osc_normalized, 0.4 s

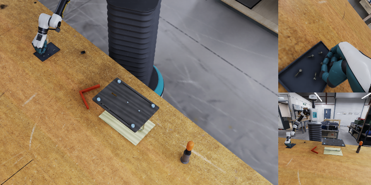R 343 -527 -1, 3 0 -100, 98 -18 3, 0, tips 18 39 106, 19 52 108, 6 43 69, -10 41 61, -22 40 55. Base. Camera 1683 363 1703, -57 -10 -81, -23 97 5

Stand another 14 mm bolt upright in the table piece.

[0.077, 0.093, 0.116, 0.030, 0.003, -0.016, 1.00, 0.000, 0.000, 0.000, 0.000, 0.000, 0.000, 0.000, 0.000, 0.000, 0.000, 0.000, 0.000, 0.000, 0.000, 0.000, 0.000, 0.000, 0.000]
